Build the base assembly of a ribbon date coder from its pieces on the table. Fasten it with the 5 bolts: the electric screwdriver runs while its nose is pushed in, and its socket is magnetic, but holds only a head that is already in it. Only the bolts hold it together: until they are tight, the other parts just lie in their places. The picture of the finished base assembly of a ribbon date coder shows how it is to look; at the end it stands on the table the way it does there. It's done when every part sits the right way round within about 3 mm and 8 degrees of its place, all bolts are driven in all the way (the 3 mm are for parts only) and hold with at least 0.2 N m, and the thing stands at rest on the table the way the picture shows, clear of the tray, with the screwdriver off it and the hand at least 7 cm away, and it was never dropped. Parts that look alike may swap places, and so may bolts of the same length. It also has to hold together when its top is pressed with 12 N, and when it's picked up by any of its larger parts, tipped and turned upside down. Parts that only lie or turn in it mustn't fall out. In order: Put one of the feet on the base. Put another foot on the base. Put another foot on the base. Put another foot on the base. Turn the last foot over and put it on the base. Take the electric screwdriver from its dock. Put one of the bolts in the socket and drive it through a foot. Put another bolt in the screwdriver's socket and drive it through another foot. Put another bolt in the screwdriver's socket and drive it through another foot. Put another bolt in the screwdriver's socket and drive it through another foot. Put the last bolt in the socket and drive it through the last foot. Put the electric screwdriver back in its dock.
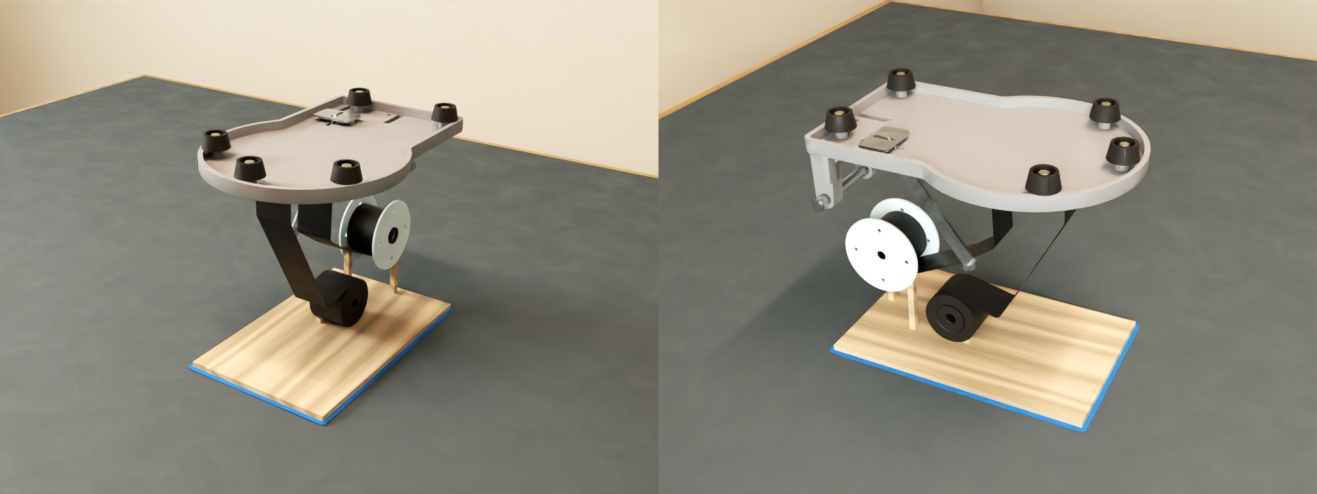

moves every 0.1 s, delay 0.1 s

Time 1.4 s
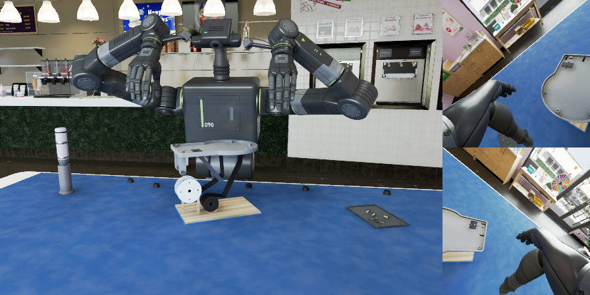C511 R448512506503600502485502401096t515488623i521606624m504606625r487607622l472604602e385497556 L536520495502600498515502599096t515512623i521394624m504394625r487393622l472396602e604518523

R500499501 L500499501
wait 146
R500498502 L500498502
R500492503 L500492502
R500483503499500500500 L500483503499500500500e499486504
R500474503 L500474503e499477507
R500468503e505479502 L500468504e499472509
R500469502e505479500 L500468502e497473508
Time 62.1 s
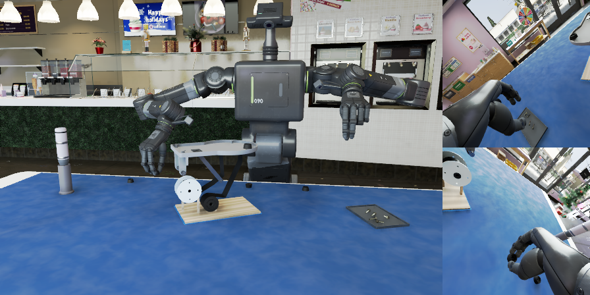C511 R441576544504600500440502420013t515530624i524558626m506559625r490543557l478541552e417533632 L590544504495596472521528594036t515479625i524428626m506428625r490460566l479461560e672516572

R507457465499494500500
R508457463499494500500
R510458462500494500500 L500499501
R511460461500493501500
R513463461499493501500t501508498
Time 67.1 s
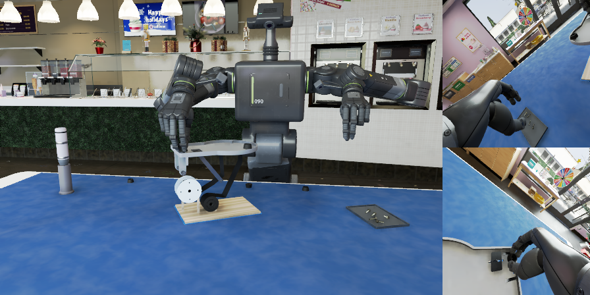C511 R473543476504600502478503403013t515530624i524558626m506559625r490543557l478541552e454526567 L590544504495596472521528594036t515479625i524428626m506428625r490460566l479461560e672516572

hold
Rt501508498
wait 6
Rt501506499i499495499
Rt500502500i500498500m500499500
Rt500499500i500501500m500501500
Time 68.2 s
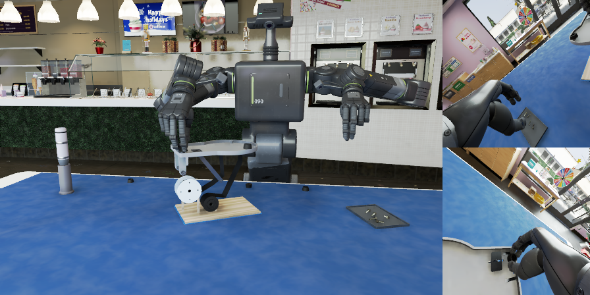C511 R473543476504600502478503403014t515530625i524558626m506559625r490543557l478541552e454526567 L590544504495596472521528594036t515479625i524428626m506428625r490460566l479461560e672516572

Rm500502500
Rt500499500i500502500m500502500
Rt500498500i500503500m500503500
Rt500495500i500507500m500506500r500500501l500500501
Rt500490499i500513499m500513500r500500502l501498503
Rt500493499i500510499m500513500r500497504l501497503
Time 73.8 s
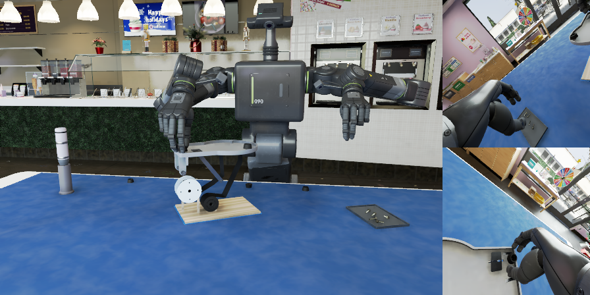C511 R473542476504600502478503403036t515521624i524573625m506573625r490541566l479539559e454526567 L590544504495596472521528594036t515479625i524428626m506428625r490460566l479461560e672516572

R491475515500505500500t500497500i500503500m500503500
R483476531499511499500
R474483544497515498500
R469491549496516497500
R468500549496515496500
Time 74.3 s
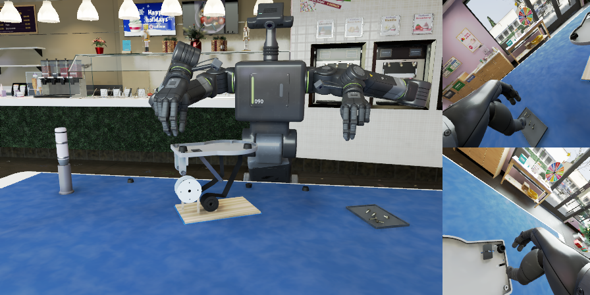C511 R468532486505600499466501406042t515519624i524575625m506575625r490541566l479539559e447525572 L590544504495596472521528594036t515479625i524428626m506428625r490460566l479461560e672516572

R468507549497514495500e467515541
R468512549497514495500
R468515548497514495500
R469519547498514495500
R469521546499515495500
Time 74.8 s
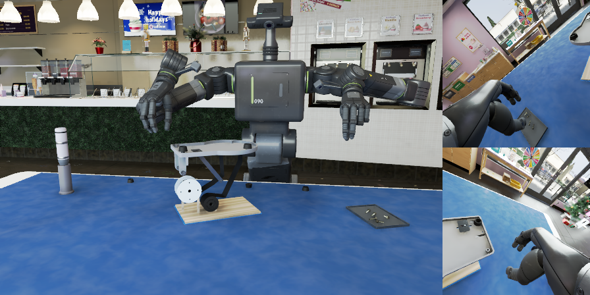C511 R453535507510599491446498416042t515518624i524576625m506576625r490541566l479539559e431533592 L590544504495596472521528594036t515479625i524428626m506428625r490460566l479461560e672516572

R470523544500515496500
R471525542501515497500
R472527541502515499500
R473528541504516500500
R473529540505517501500e488488540
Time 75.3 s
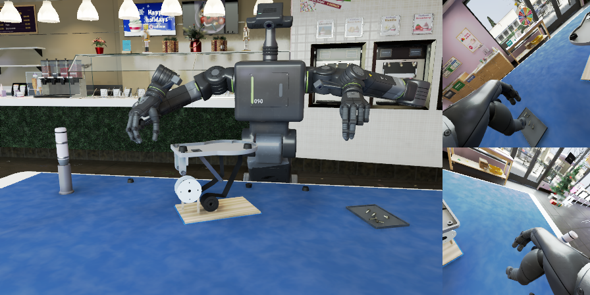C511 R437548531514598487425502434042t515518624i524576625m506576625r490541566l479539559e421535617 L590544504495596472521528594036t515479625i524428626m506428625r490460566l479461560e672516572

R473529539506517501500
R474530538506516502500
R474530538506517503500
R475531538506517503500
R477531537506517503500
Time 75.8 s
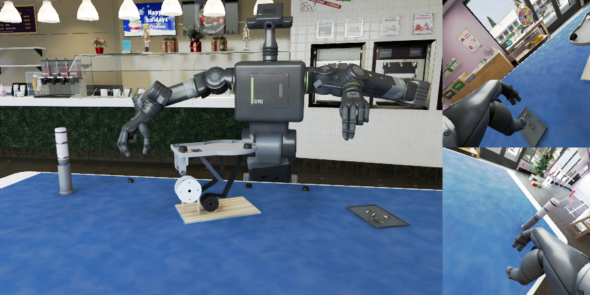C511 R423564550508599492409504459042t515518624i524576625m506576625r490541566l479539559e416528635 L590544504495596472521528594036t515479625i524428626m506428625r490460566l479461560e671516572

R480531534505516502500
R483530529503515502500
R487525521502512501500
R493519512502509501500
R498512505501505501500
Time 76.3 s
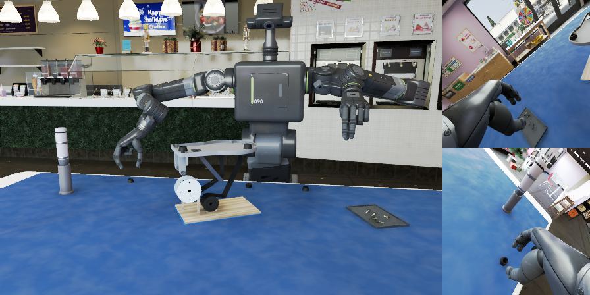C511 R414577565503600497402503483042t515518624i524576625m506576625r490541566l479539559e414521643 L590544504495596472521528594036t515479625i524428626m506428625r490460566l479461560e672516572

hold
hold
hold
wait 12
R500500500t500503500i500498500m500498500
R501502497i499499500m500499500
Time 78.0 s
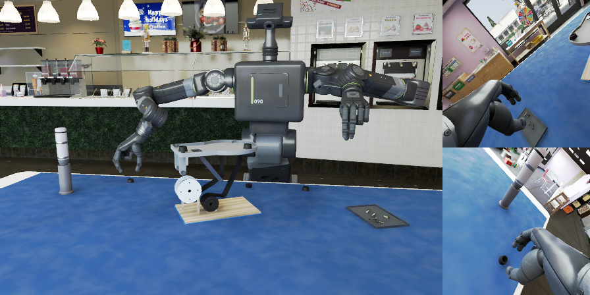C511 R413582567502600498401502489042t515519624i524576625m506576625r490541566l479539559e415524643 L590544504495596472521528594036t515479625i524428626m506428625r490460566l479461560e671516572

R502505495t501507499i499497500m500497499r500500498l500500498
R502509495t501507499r500500497l501500497
R502512496i500497500m500497500
R502515498t500504500r500500497l501501498
R501515499i500498500m500498500r500500497l500500498
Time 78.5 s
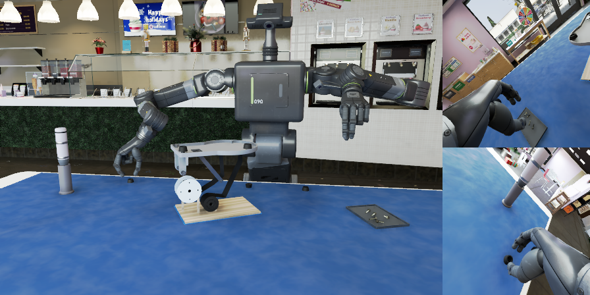C511 R414586565502600498401502489030t516527623i523572625m506572624r490541563l479539556e416529641 L590544504495596472521528594036t515479625i524428626m506428625r490460566l479461560e671516572

R500511500t499494501i500501500m500501500r500500502l500500502
R500507500m500501501r500500505l500499503
R500504500
Rl500500502
hold
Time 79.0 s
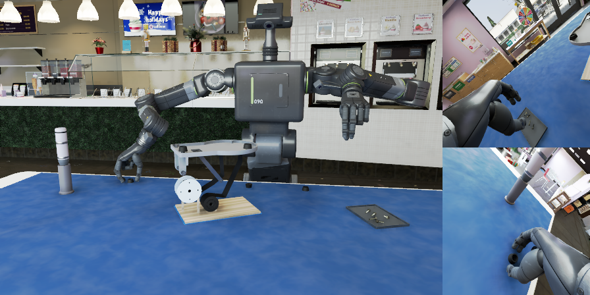C511 R414591565502600498401502489035t515522624i523572625m506572625r490540566l479539558e417533641 L590544504495596472521528594036t515479625i524428626m506428625r490460566l479461560e671516572

Rt500503500i500499500m500497500
Rt500505500i500497500m500495500
Rm500495500
Rt500504500i500496500m500495500
Rt500503500i500497500m500495500
Rt500503500i500497500m500495500
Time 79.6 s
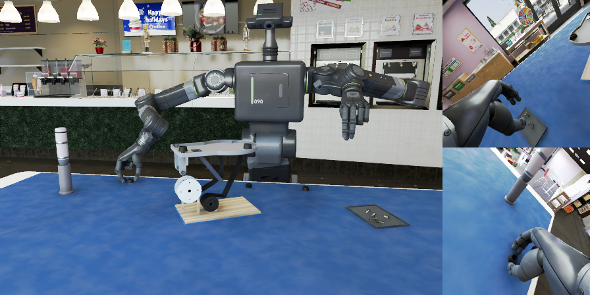C511 R414591565502600498401502489027t515526624i523569625m506567625r490541566l479539559e417533641 L590544504495596472521528594036t515479625i524428626m506428625r490460566l479461560e671516572

Rt500503500i500497500m500495500
Rt500504500i500497500m500495500
Rt500504500i500497500m500495500
Rt500499500i500497500m501500500
Ri500497501m500501500
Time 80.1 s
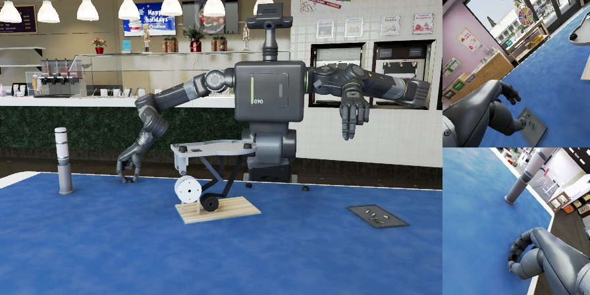C511 R414591565502600498401502489017t515530625i523564625m506561626r490541566l479539559e417533641 L590544504495596472521528594036t515479625i524428626m506428625r490460566l479461560e671516572

Ri500496501
Ri500495500
Ri500493500
Ri500493499
Rt500502499i500498499m500498499
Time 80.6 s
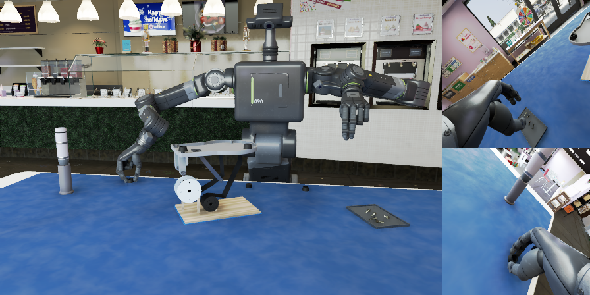C511 R414591565502600498401502489017t515528624i524558626m506562626r490541566l479539559e417532641 L590544504495596472521528594036t515479625i524428626m506428625r490460566l479461560e671516572

Rt501507498i500498498m500496498r500500498l500500499
Rt501510498r500500497l500500497
Rt501508499i499497499
Rr500500497l501500497
Rm500497499r500500497l501501498
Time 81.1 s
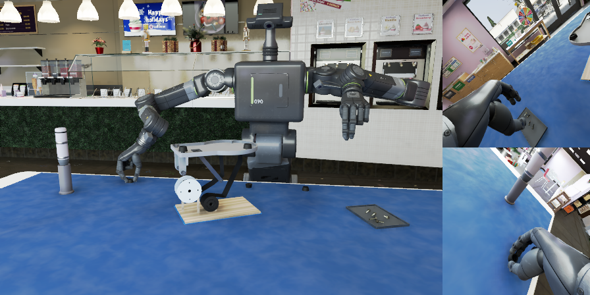C511 R414591565502600498401502489014t515530624i524558625m506560625r490541564l479539557e417533641 L590544504495596472521528594036t515479625i524428626m506428625r490460566l479461560e671516572

R500499500l501501498
R500497500r500500497l500500498
R501492500l500500498
R503481496500496500500r500501497
R506471491500492499500l500501499
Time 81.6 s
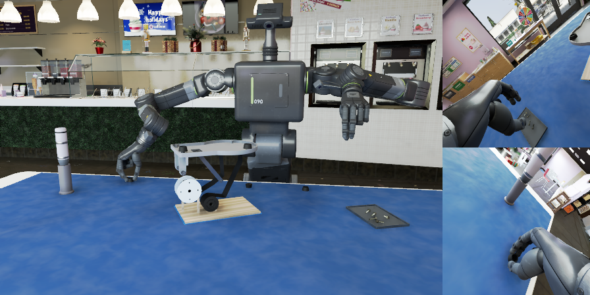C511 R414589565502600498401502489014t515530624i524558625m506560625r490541559l479540553e417532641 L590544504495596472521528594036t515479625i524428626m506428625r490460566l479461560e671516572

R513465481499486499500
R519465473499482499500r499501499
R524469467498480499500
R526472464498480499500
R527473463498481499500
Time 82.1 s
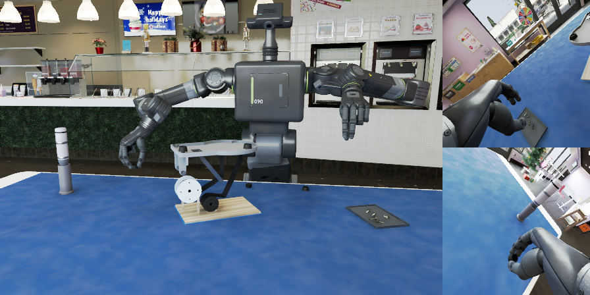C511 R422574553505600497407503463014t515530624i524558625m506560625r490542558l479541552e416531637 L590544504495596472521528594036t515479625i524428626m506428625r490460566l479461560e671516572

R527472463498481499500
R526472464498481499500e506508469
R526472464498482500500
R526472464498483500500
R527472464499483500500
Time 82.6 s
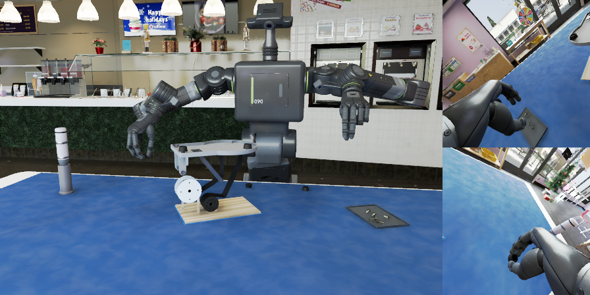C511 R435560535507600496424503435014t515530624i524558625m506560625r490542558l479541552e420537621 L590544504495596472521528594036t515479625i524428626m506428625r490460566l479461560e671516572

R526471464500484501500
R527471464500484502500
R527471465500485502500
R527470465501485501500
R527470464501485501500
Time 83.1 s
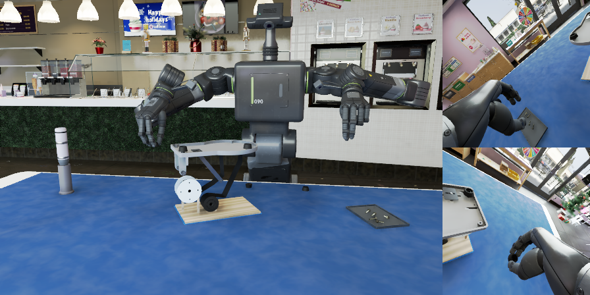C511 R448546517505600499445502417014t515530624i524558625m506560625r490542558l479541552e427537601 L590544504495596472521528594036t515479625i524428626m506428625r490460566l479461560e671516572

R527472465501484501500
R525478468501484501500
R522486472500486501500
R515496482499490500500
R509504491499495500500
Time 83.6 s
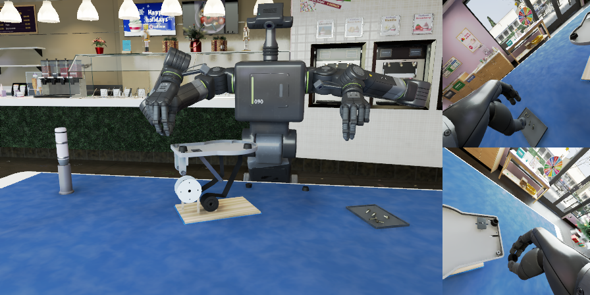C511 R460536500504600502468503405014t515530624i524558625m506560625r490542558l479541552e437531583 L590544504495596472521528594036t515479625i524428626m506428625r490460566l479461560e671516572

R502506498
hold
hold
R500499501
hold
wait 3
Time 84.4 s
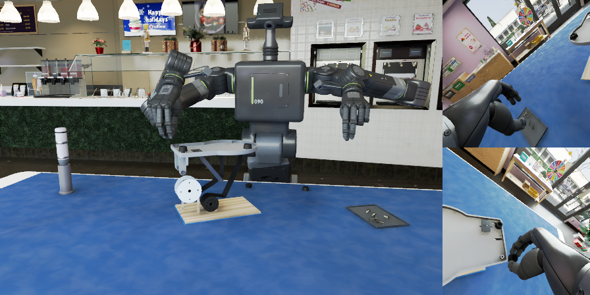C511 R462538499504600502470503405014t515530624i524558625m506560625r490542558l479541552e439531581 L590544504495596472521528594036t515479625i524428626m506428625r490460566l479461560e672516572

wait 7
Ri500497499
hold
hold
R500499501
R504501500
R510503498
R512505498
R510506498
R506507499
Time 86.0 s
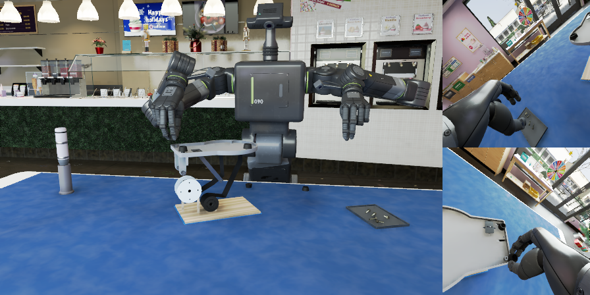C511 R465539498504600502470503405013t515530624i524558625m506560625r490542558l479541552e440532580 L590544504495596472521528594036t515479625i524428626m506428625r490460566l479461560e672516572

R503507500
R501505501
R500503501
R500502501
hold
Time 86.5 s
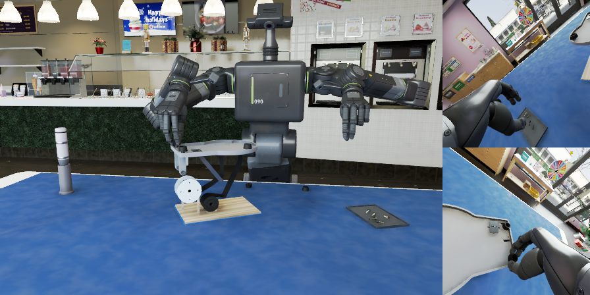C511 R466543497504600502470503405013t515530624i524558625m506560625r490542558l479541552e441534580 L590544504495596472521528594036t515479625i524428626m506428625r490460566l479461560e672516572

hold
hold
hold
hold
Rt500507498
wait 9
Rt501505499i499498500m500497499
Rt500501500i500499500m500499500
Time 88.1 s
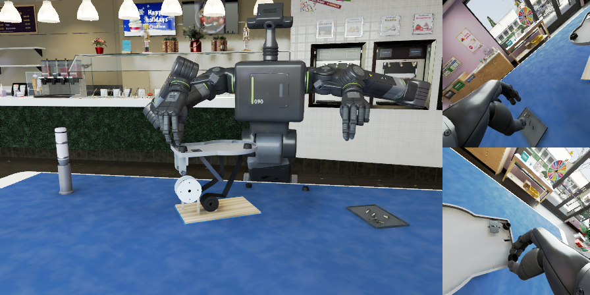C511 R466543497504600502470503405013t515531624i524558625m506560625r490542558l479541552e441534580 L590544504495596472521528594036t515479625i524428626m506428625r490460566l479461560e672516572

Rt500499500i500501500m500501500
R500500501t500499500m500502500
Rt500498500i500502500m500502500
Rt500498500i500503500m500503500
Rt500493500i500509500m500506500r500499502l500499501
Rt500489500i500512500m500509500r500498503l500499502
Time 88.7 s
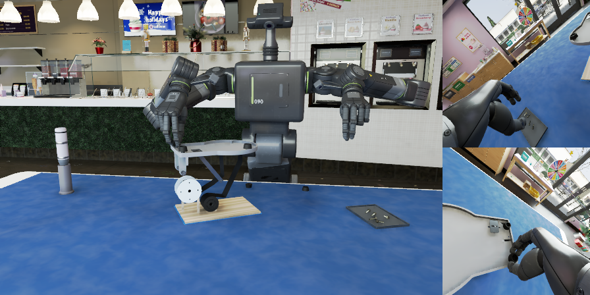C511 R466543497504600502470503405018t515528624i524560626m506563625r490542558l479541552e441534580 L590544504495596472521528594036t515479625i524428626m506428625r490460566l479461560e672516572

Rt500488500m500508500r501497504l501498503
Rt500497500m500507501r500498503l500499505
Rt500502500r500500502l500500504
Rm500503501r500500502
Rm500501500r500500502l501500502
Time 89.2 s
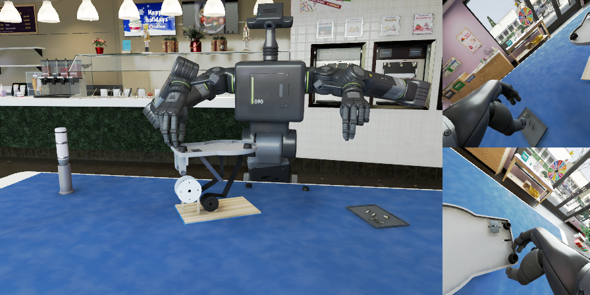C511 R467543497504600502470503405038t515519624i524572626m506573625r490539562l478539558e441534580 L590544504495596472521528594036t515479625i524428626m506428625r490460566l479461560e672516572

Rm500499500r500500502
hold
Rr500501501
Rr500501501
hold
Rr500500501
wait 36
R500496501 L504498500500498500500
R500492501 L510496498500496500500
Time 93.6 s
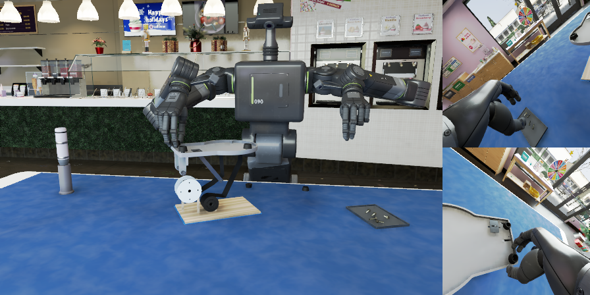C511 R466543497504600502470503405036t515521624i524572626m506573626r490540566l479539560e441534580 L590544504495596472521528594036t515479625i524428626m506428625r490460566l479461560e672516572

R502484502500497500500 L520492496500492499500
R506477504500494500500t500499500i499502500m500501500e498487496 L529489494500488498500e506490507
R519473508500488500500t500497500i499503500m500503500 L536487491500486498500
R535474512499481500500 L540485490499485498500
R547479515499477500500 L542485490499485499500
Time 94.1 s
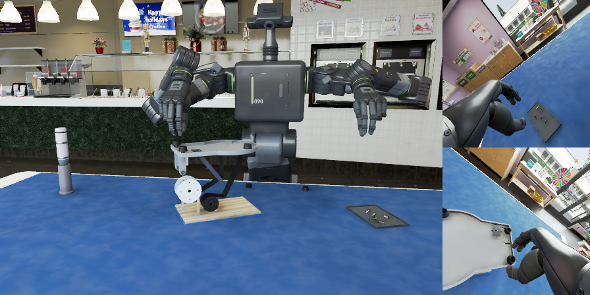C511 R471534499503600502481503402040t515520624i523574626m506574626r490540566l479539560e441530579 L603540500502596472505528596036t515479625i524428626m506428625r490460566l479461560e674513575

R550484517499477501500 L542484490499485501500
R551489518499478501500 L542485491500486502500
R552493519499478501500 L541485493500487501500
R553497519500478501500 L538485496500491500500
R552501520500478500500 L533487498499495500500
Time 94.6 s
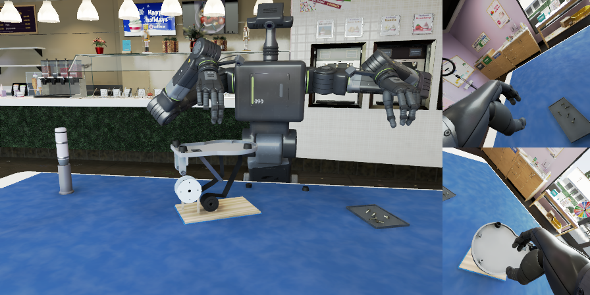C511 R497528507501600501520501402042t515518624i523575626m506576626r490540566l479539560e446529574 L625533495507596473482528594036t515479625i524428626m506428625r490460566l479461560e678510582

R552505520500478500500 L525490500499498500500
R551508521500479500500 L517494501
R550511520501480500500 L508496502
R548514520501480500500
R548519520501481499500 L500498501
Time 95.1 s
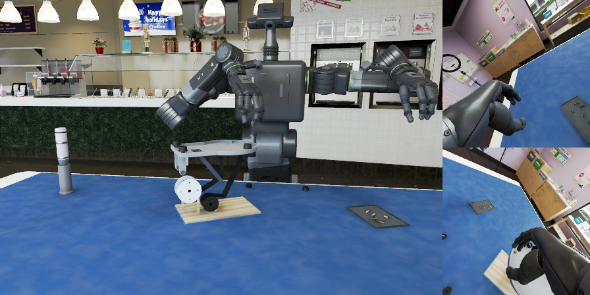C511 R523532517499600501554502416042t515518624i523575626m506576626r490540566l479539560e456533569 L635530495508596472479529593036t515479625i524428626m506428625r490460566l479461560e681507588

R547522520501481499500
R545526519501482499500
R543528518501482499500
R541532517501483499500
R540535516501484499500
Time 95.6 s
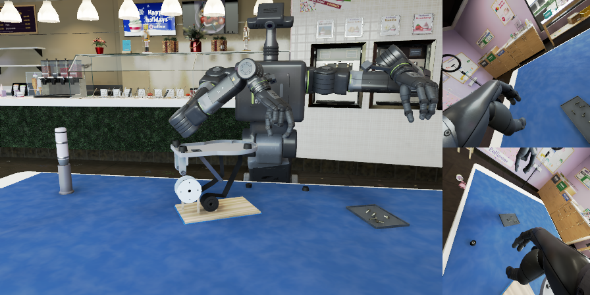C511 R546545526500600503578502437042t515518624i523575626m506576626r490540566l479539560e467540567 L635530495508596472479529593036t515479625i524428626m506428625r490460566l479461560e681507588

R537539515501485499500
R535541514500485499500
R532543513500487499500
R528544512500490499500
R522542510500494499500
